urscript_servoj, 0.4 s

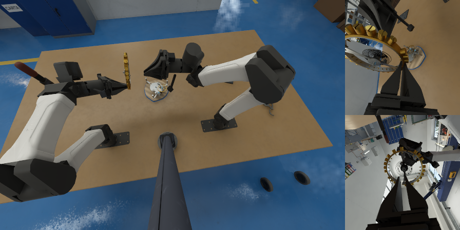R joints 40 -7 144 -59 42 13, 273 48 228, 3 99 15, -100 3 5, 13. L joints 0 -43 143 38 37 73, 239 140 201, 40 -80 -44, -56 17 -81, 5. Camera -103 -9 621, 38 -6 -92, -15 -99 0
servoj([0.6910, -0.1237, 2.5072, -1.0334, 0.7380, 0.2188]) # right
rq_move(211) # right
servoj([-0.0074, -0.7465, 2.4913, 0.6660, 0.6392, 1.2751]) # left
rq_move(239) # left

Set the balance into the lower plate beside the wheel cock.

servoj([0.7493, -0.1138, 2.5018, -1.1064, 0.7643, 0.1467]) # right
servoj([0.0658, -0.7967, 2.5252, 0.6361, 0.6299, 1.4026]) # left
rq_move(255) # left
